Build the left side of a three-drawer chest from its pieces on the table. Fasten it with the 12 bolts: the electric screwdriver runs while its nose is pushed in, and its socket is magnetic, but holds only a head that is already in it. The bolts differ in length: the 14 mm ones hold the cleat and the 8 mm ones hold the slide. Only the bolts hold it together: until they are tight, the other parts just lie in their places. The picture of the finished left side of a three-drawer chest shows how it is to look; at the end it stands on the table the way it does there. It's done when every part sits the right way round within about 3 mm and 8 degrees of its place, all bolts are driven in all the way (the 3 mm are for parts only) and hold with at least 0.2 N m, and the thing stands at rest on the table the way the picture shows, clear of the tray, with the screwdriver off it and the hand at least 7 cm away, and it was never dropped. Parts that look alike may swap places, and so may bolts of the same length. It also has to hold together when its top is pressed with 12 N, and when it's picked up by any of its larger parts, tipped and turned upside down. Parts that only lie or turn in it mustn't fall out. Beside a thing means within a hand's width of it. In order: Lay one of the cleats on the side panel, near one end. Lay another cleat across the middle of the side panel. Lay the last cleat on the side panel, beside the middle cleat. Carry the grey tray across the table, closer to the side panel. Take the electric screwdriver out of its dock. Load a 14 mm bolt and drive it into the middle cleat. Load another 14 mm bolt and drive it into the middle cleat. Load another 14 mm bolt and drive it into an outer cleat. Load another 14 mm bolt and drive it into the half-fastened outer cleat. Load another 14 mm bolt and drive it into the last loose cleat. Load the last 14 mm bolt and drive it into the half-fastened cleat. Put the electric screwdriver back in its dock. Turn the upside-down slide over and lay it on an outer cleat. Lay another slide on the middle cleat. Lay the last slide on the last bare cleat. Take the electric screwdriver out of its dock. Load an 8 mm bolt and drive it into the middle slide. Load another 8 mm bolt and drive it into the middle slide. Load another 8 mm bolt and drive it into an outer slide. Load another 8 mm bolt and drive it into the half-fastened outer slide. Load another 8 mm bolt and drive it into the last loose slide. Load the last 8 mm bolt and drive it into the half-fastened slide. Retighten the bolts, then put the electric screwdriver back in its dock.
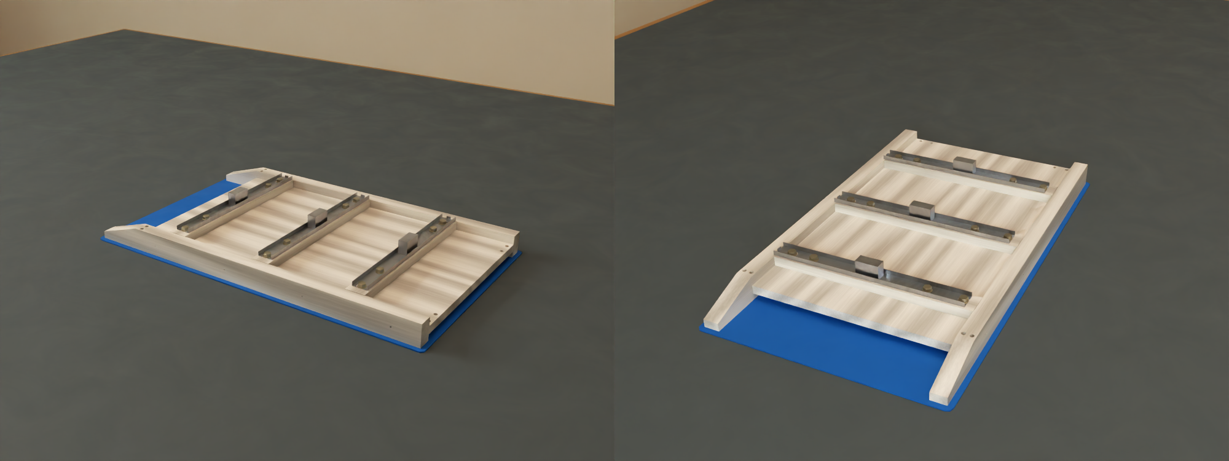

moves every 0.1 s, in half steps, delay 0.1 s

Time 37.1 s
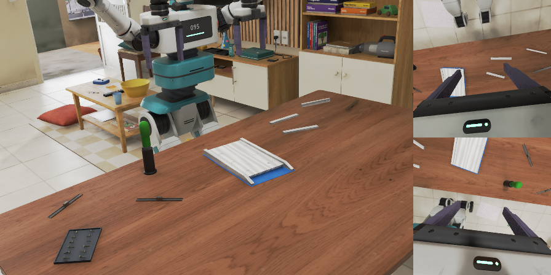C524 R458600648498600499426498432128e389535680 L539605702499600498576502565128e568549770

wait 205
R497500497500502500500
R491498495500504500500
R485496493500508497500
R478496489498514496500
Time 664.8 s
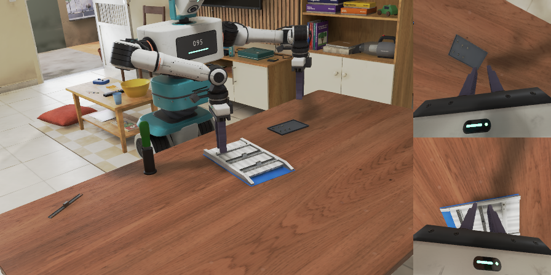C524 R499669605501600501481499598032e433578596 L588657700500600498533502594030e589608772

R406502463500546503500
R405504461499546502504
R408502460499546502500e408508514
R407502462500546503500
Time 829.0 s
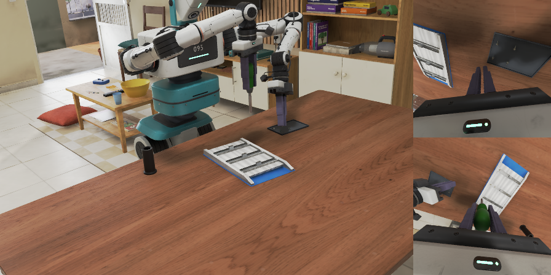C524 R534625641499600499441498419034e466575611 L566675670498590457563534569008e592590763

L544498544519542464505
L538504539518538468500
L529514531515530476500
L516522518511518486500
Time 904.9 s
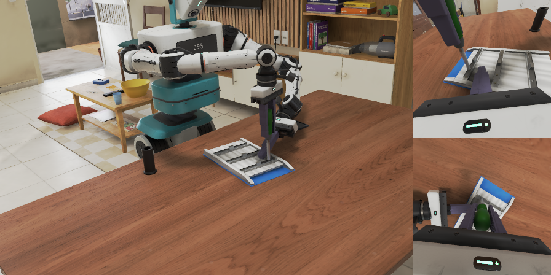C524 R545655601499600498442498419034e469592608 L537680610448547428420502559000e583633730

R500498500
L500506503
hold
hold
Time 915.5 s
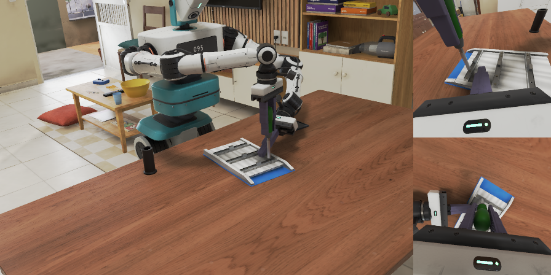C524 R545653601499600498441498419034e469592608 L537678610448548429420501559000e584632730

R498472506 L504480508498502493500
R497456516 L508480522494510479500
R492446532 L515484538491516467500
R484446557 L525492552487522456500
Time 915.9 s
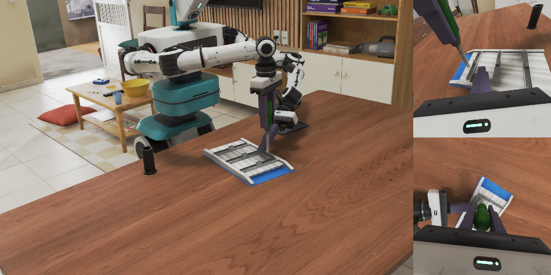C524 R545646604499600498441498419034e469590609 L539674614450551430423512563000e586629732

R477450575 L530498561487526450500
R475454583 L529502563489530447500
R474456588 L527502561489532447514
R477454587 L527502561491534448506e512462539
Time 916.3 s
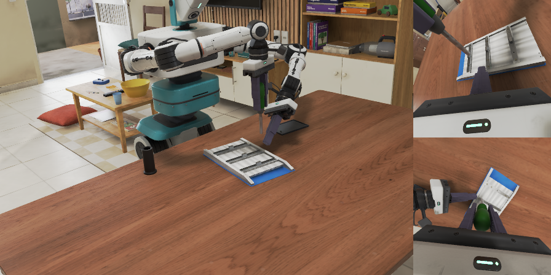C524 R540636620499600498441498419034e466584608 L545674627458562434448544574000e591621741

R477454585 L527502561492534450507
R477460572e497456513 L527498559494536451500
R481470554 L526498560497538451500
R488480537 L527500561498540452500
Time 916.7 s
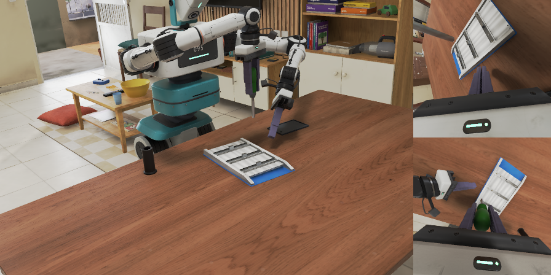C524 R535627637499600497441497419034e466577610 L551674640468573439490561578003e593614750

R493488521 L529500563499542455500
R498494509 L529500563499542455500
L527500561501542454504
L528502560504544457500
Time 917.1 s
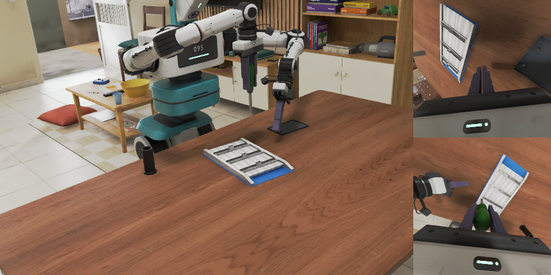C524 R534625641499600498441498419034e466574611 L557674654478582447537558573006e593609759

L528502560506546458500
L527502561508546460500
L524502559508544462500
L520510548509538471500
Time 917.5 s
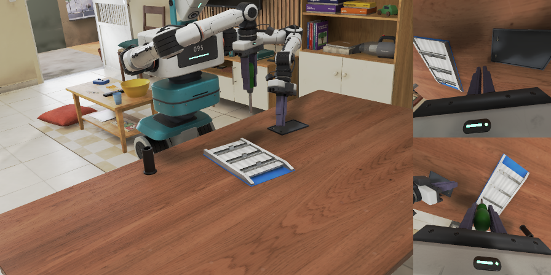C524 R534625641499600498441498419034e466574611 L564674668488589456575537555006e592605767

L516518534507528479500
L509522518503514490500e499496504
Re497494500 L502520507
L500510500501500498500
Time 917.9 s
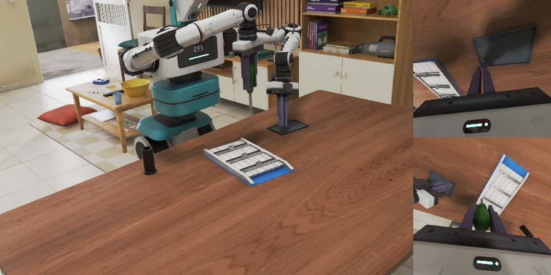C524 R534625641499600498441498419034e466574611 L566678674493592461587525542006e591604770

hold
hold
hold
hold
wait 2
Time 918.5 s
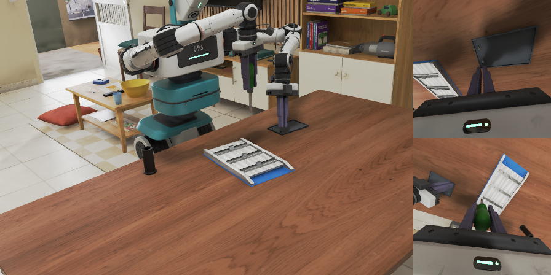C524 R534625641499600498441498419034e466573611 L566678674493592461587524542006e591604770

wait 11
L500502500496498499500
L503506500493498496500
L503510500487498494500
L503510497484498492500
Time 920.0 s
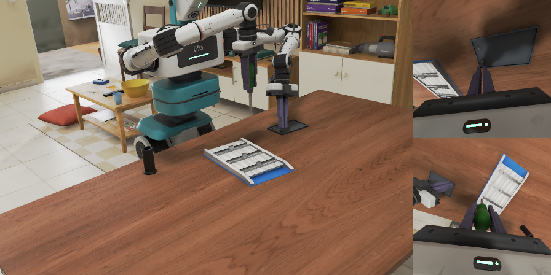C524 R534625641499600498441498419034e466573611 L567679674495590457587524542006e591604771

L501512498488498493500
L500510500493498496500
L500508500
L500506500
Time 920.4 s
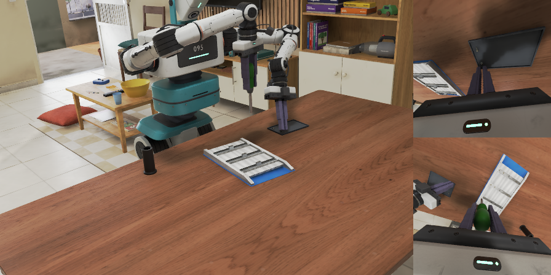C524 R534625641499600498441498419034e466573611 L567681673499587451588524541006e589606775

L500508500
L500506500
L500504500
hold
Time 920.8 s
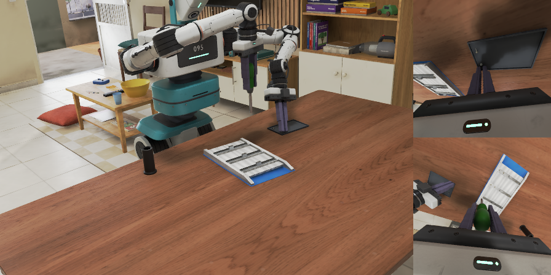C524 R534625641499600498441498419034e466573611 L567683673500587450588524541006e589606775

hold
R500498500
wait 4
L500500500502500494500
L498498499505500491500
L500498497505500491500
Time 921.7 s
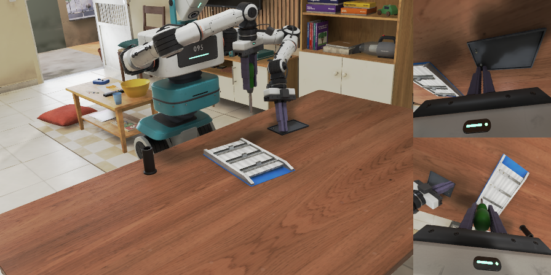C524 R534625641499600498441498419034e466573611 L567683673502587451588521542006e590607774

L503500500504500493500
L502502501504500493500
L499502502505500491500
L499502502506500489500
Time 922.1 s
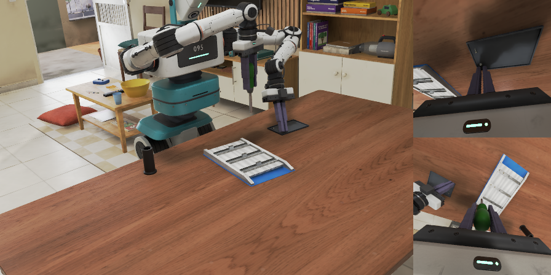C524 R534625641499600498441498419034e466573611 L567683673507589454589514542006e591607771

L502502501505500488500
L502502501503500490500
L503502500504500493500
L504502501505500494500
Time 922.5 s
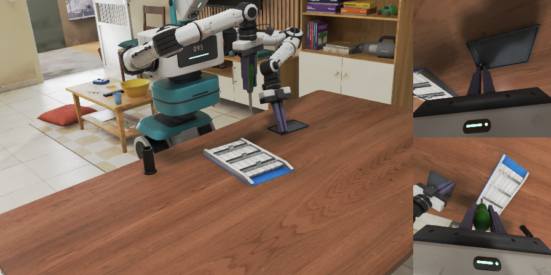C524 R534625641499600498441498419034e466573611 L567683673514589457590506542006e592608766

L504502501504500495500
L502502504503500497500
L502502507
L498502509501500498500
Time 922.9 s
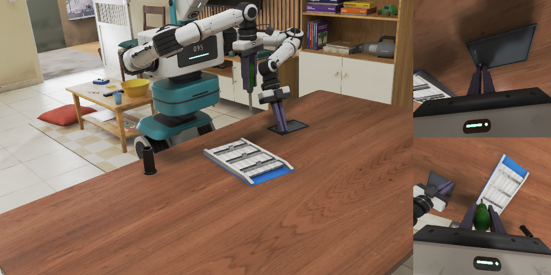C524 R534625641499600498441498419034e466573611 L567683674517589459591503542006e592608764

L495500509
L496500507
L499502507502500501500
L499502504506500502500
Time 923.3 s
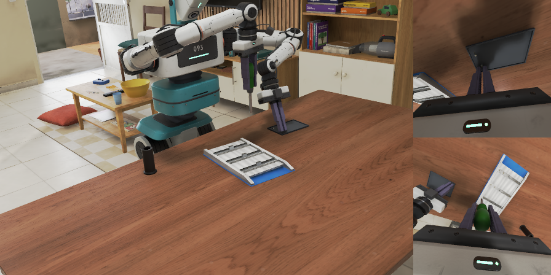C524 R534625641499600498441498419034e466573611 L567683676517590459591502542006e592608765

L499502502512500505500
L500502500515500507500
L500502500518500510500
L500502500522500511500
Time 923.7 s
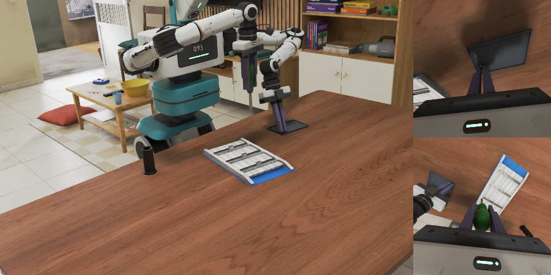C524 R534625641499600498441498419034e466573611 L567684676513594468590502543006e593607762

L498504499524500512500
L498504499522500511500
L500502500522500511500
L500500500521500509500
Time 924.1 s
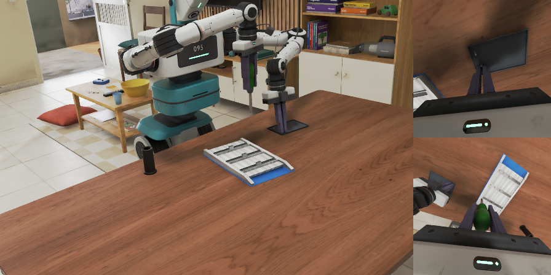C524 R534625641499600498441498419034e466573611 L567684676505599485590502543006e593606753

L498500499518500510500
L500500500513500506500
L499500502509500502500
L499500502504500501500
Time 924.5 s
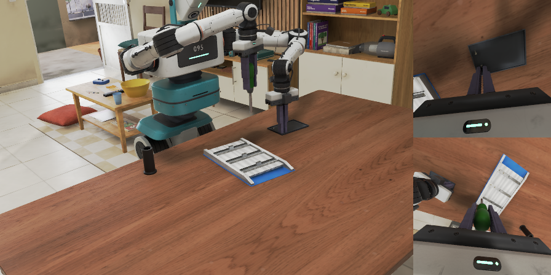C524 R534625641499600498441498419034e466573611 L567684676499600497590502543006e594606746

hold
L499502502
L500504503
hold
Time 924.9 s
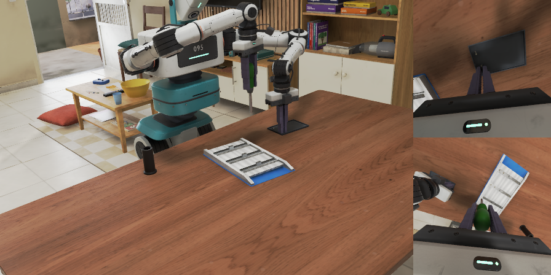C524 R534625641499600498441498419034e466573611 L566685676499600498590502543006e593606745

L500502500
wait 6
L500496500
L500490500e501488498
Re499500502 L501480498
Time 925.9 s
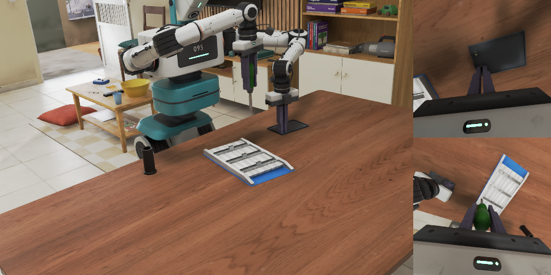C524 R534625641499600498441498419034e466573611 L566685676499600498590502543006e593606745

L500474500
L500474500
L500480500502500501505
L500486500
